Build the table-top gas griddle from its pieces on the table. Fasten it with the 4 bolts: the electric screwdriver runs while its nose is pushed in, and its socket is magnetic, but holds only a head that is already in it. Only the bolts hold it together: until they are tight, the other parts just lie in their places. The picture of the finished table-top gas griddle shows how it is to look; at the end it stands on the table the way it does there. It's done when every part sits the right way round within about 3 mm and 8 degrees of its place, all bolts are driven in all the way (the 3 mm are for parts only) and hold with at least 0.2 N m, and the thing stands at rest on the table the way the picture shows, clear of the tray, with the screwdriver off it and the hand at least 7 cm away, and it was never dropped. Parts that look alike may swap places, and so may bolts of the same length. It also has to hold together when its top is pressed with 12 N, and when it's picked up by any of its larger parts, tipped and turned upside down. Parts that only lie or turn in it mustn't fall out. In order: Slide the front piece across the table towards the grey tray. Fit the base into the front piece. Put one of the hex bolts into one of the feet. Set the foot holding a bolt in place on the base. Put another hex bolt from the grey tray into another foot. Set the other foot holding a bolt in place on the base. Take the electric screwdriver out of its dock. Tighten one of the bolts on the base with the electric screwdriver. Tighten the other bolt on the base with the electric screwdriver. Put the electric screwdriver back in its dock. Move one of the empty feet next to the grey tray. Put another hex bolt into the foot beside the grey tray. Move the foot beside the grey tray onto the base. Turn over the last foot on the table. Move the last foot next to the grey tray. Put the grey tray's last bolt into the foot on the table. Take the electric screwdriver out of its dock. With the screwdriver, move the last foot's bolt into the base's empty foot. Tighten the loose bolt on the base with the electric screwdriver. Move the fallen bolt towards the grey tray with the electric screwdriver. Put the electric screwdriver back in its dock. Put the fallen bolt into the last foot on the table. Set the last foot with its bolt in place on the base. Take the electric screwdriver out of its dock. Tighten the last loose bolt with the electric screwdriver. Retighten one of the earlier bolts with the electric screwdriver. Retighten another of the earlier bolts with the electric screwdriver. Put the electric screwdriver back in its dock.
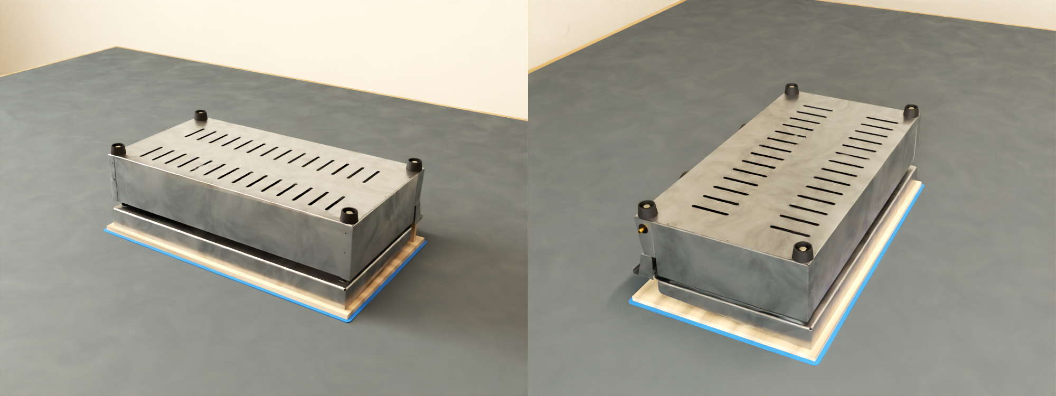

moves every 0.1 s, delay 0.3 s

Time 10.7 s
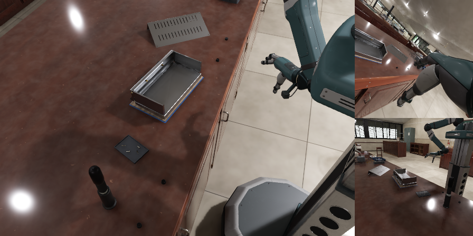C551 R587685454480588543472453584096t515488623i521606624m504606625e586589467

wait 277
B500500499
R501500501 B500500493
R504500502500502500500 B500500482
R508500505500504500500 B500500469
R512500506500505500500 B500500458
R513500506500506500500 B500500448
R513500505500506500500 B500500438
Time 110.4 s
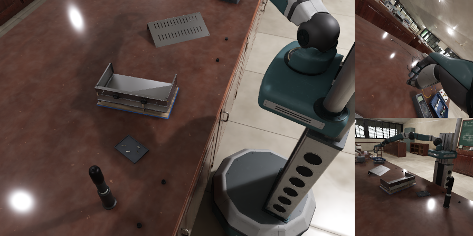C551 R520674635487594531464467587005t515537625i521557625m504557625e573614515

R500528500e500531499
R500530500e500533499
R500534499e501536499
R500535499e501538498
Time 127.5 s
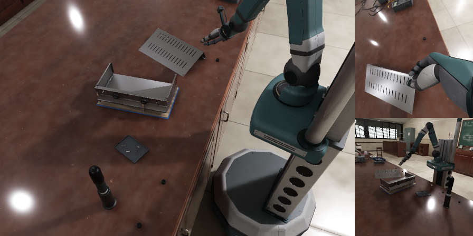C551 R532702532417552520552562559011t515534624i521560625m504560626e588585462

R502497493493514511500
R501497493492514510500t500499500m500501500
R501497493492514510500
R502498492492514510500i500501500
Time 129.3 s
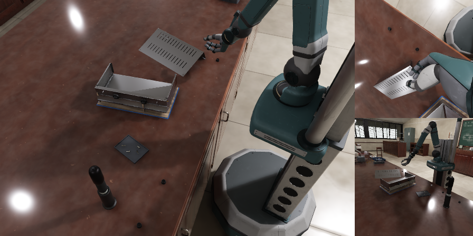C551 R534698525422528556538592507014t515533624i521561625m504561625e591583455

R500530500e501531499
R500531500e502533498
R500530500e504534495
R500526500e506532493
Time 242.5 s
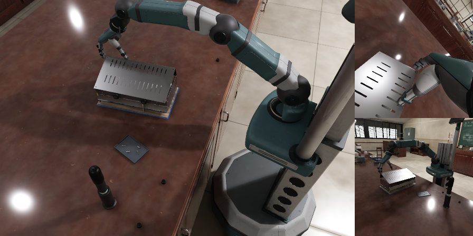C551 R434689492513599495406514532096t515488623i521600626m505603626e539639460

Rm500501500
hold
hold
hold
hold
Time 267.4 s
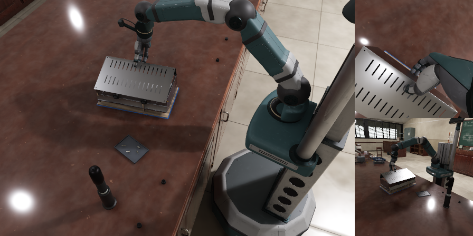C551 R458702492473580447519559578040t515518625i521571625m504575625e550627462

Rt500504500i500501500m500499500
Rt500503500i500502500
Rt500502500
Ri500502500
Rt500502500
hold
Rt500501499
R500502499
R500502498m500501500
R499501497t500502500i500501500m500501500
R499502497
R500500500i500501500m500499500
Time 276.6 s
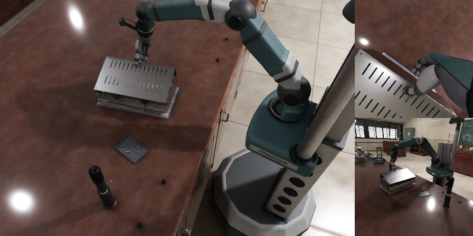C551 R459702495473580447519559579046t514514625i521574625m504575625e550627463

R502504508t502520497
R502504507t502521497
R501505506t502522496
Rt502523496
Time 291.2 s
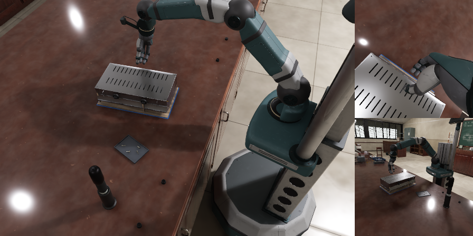C551 R460703498473580447520559579037t515521624i521572625m504572625e551627464

R532499492500498500500t501508499i500494499m500497499
R533498492500498499500t502519495i500488497m500493498
R534499491500498499500t502525492i500484495m500491497
R534499491500498499500t499494502i500505502m500502501
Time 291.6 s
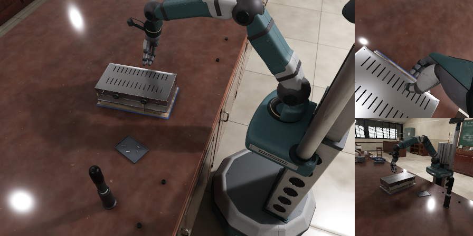C551 R470703495474580447518558579029t515524624i521568625m505568625e560619460

R532500490500498499500i500510503
R530502490500498499500
R522506492
R512510495t500498500i500501500
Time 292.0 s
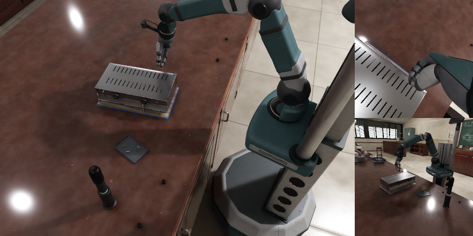C551 R485702491476581446516558580018t516532623i521564625m504566625e570612456

R503512497
R500513498
R500509499
R500505500
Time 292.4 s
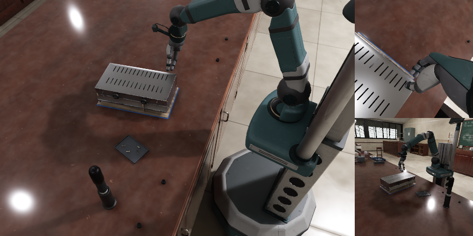C551 R491705488477581446515558580026t515527625i521567625m504567625e574610454

hold
hold
hold
hold
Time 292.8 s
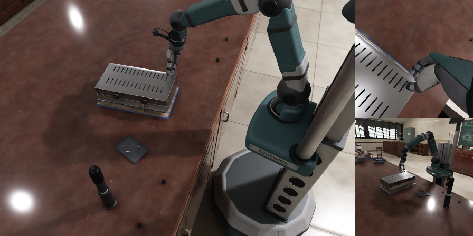C551 R491709488477581446515558580026t515526624i521567625m504567625e573610455

hold
R500500499
hold
R500500498
hold
R499499499
R499500499
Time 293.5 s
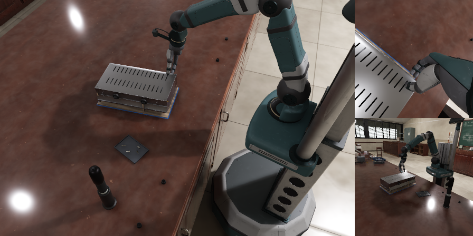C551 R491709487477581446515558580026t515526624i521567625m504567625e573610455

R500500498
hold
hold
hold
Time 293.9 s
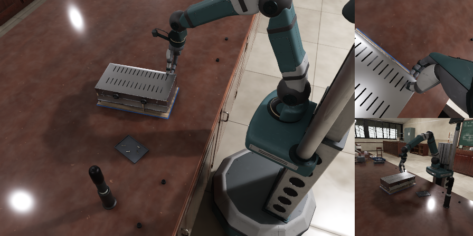C551 R491708487477581446515558580026t515526624i521567625m504567625e573610454

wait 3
R499500500
R499500499
hold
R500500498
hold
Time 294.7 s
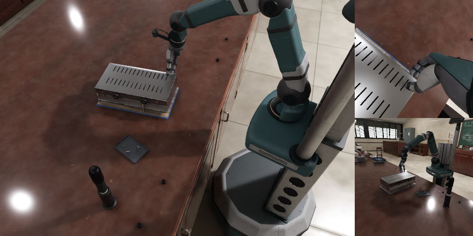C551 R491708486477581446515558580026t515526624i521567625m504567625e573610454

R500500498
hold
hold
R499500499
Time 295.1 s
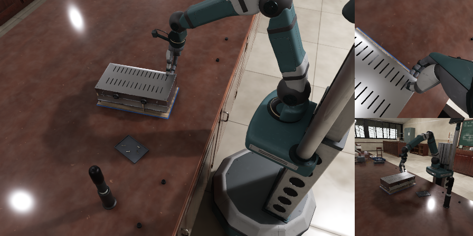C551 R491708486477581446515558580026t515526624i521567625m504568625e573610454

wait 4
Rm499499500
R500500499
hold
Rm500499499
R500500498500500500500
hold
Ri501499500
hold
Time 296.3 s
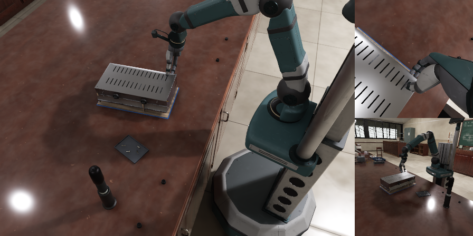C551 R491708485477581446515558580027t515526624i521568625m504568625e573610454

hold
hold
hold
Ri499500500m500500501
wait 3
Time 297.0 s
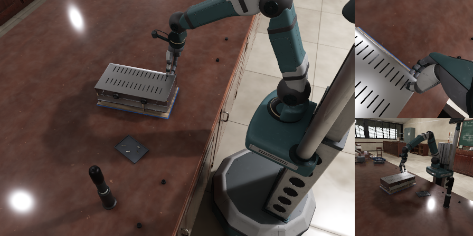C551 R491708485477581446515558580026t515526624i521567625m504567626e573610454

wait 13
R499499499
hold
R500498498
hold
Rm501499499
R499499499
hold
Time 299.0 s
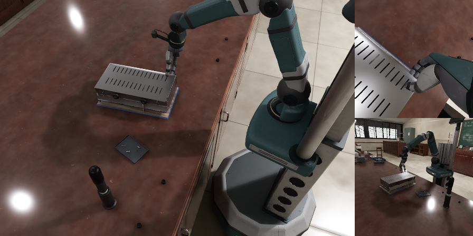C551 R490708485477581446515558580027t515526624i521568626m504568626e573610453

hold
R500500499
Rm500498499
Ri500498499
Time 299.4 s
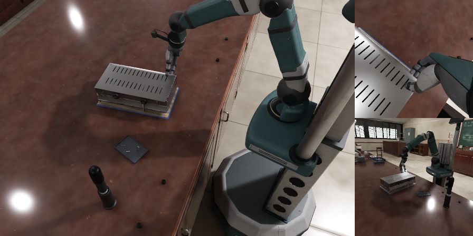C551 R490708484477581446515558580027t515526624i521568625m505568625e573610453

hold
hold
Rm499498500
hold
Ri501498500
Ri501499500
Ri500500501
Rm501501500
Ri499501500
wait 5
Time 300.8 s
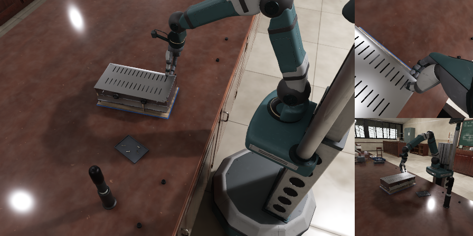C551 R490708484477581446515558580026t515526624i521567625m505567625e573610453

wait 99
R500498501
R501495504
R501489502
R499483496
R495484484
R492491471499500500500
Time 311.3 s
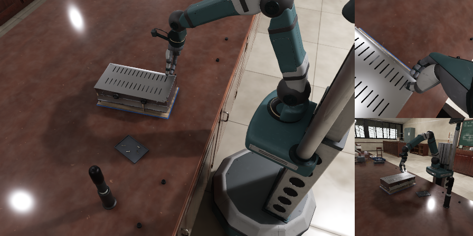C551 R490705485477581446515558580026t515526624i521567625m505567625e574610453

R489497462
R488499459499500501500
R488500459
R489501460499500500500
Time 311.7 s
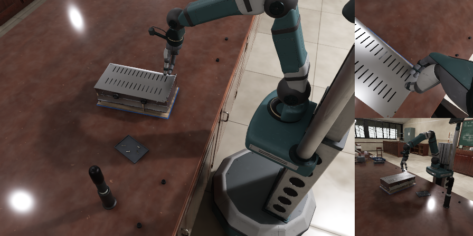C551 R487701473476580445515559579026t515526624i521567625m505567625e575608449

R490502462499500500500
R491502467
R493505477
R497509489
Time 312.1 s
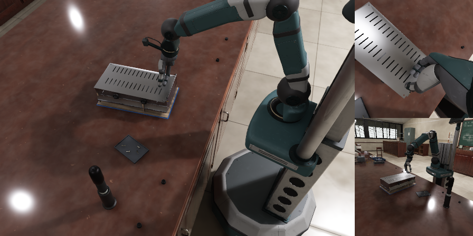C551 R483701458476579444515560579026t515526624i521567625m505567625e574608445

R500509497500500500500
hold
R500501499
Rm499501501
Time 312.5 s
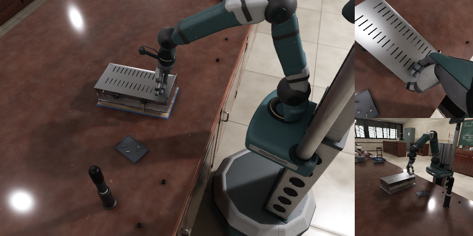C551 R481704452476579444515561578026t515526624i521567625m505567625e573609444

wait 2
R501501500m500502501
R502501501
R502501502
R502501502
R502501502m499504500
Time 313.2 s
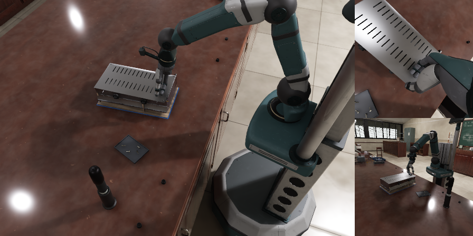C551 R482704452476579444514560578026t515526624i521567625m504566625e573609444

R502501502
R502500503
R502500503m500505501
R502501502m500505502
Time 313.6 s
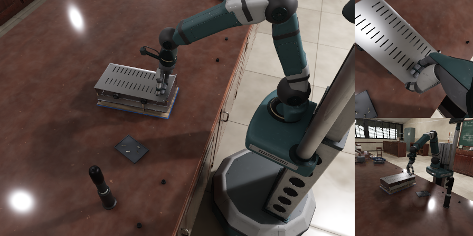C551 R482704453476579444514560578025t515526624i521567625m504565624e573609444

R502501502
R502501503m500505502
R502501503
hold
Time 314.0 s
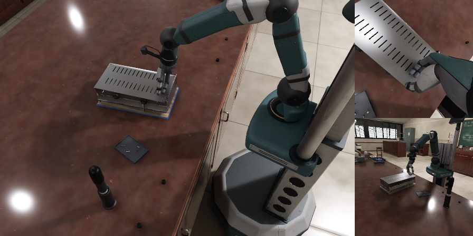C551 R483704454476579444514560578026t515526624i521567625m504566625e574608444

hold
R501501500m500505501
hold
hold
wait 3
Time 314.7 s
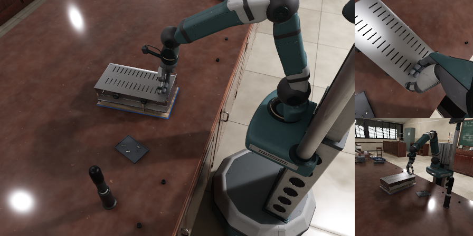C551 R484704455476579444514560578027t515526624i521567625m504568626e574608444

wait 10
Rm499504500
hold
hold
hold
Rm500504501
Rm500504502
hold
hold
hold
Rm500503501
hold
hold
hold
hold
hold
hold
Rm500503500
hold
hold
hold
hold
hold
hold
Rm500503501
hold
hold
hold
hold
hold
hold
hold
Rm500503502
hold
hold
hold
Rm499503500
hold
hold
hold
hold
hold
Rm500503500
hold
hold
Rm500503501
hold
hold
hold
hold
hold
hold
hold
hold
R500496500500499500500m500503502
R500489499500497501500t500499500
R500488498501492502500m500501500
R501493496503486504500i500501500m500499499
